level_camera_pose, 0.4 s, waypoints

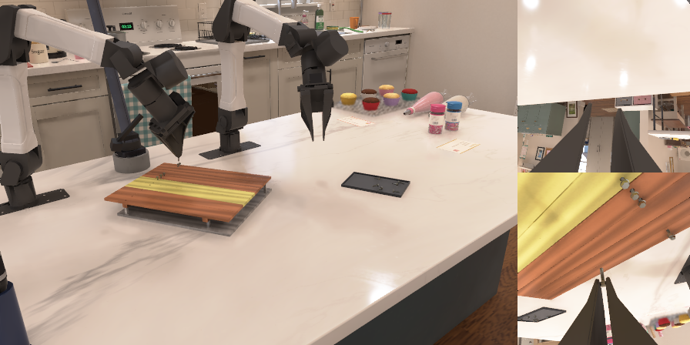R -206 340 995, 44 82 37, -59 -4 80, 6. L 132 310 1002, 1 71 -70, 100 -6 -5, 22. Camera 1209, -1 37 93, 100 3 0
R449585499544582537441496580006 L533577501501571430600494495022

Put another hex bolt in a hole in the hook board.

R435591495542589519460500592000 L554588498507582443600498509022
